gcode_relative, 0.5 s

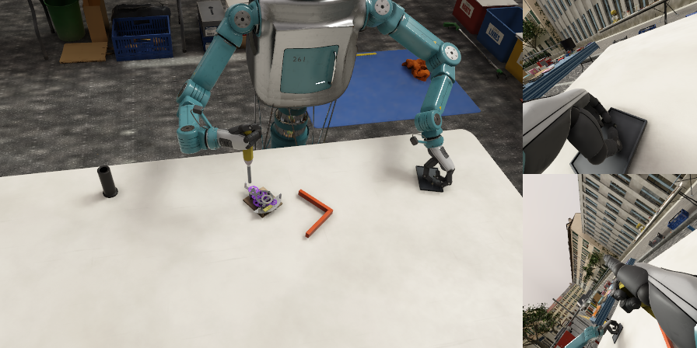R 515 -245 1062, -33 93 19, 94 33 4, 0, tips 68 94 79, 22 39 70, 5 34 59. L 567 355 759, 21 -21 -96, -76 -65 -2, 3, tips 18 -33 106, 18 -60 108, 6 -43 74. Base. Camera 1457 -477 1876, -67 16 -72, 20 98 4

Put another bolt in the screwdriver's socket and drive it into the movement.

T2 G91 G1 X0.0 Y0.0 Z0.0 A0.0 B0.0 C0.0 S0.0
T2 M100 (thumb) 0.0 -2.1 -0.2
T2 M100 (index) 1.3 5.7 0.1
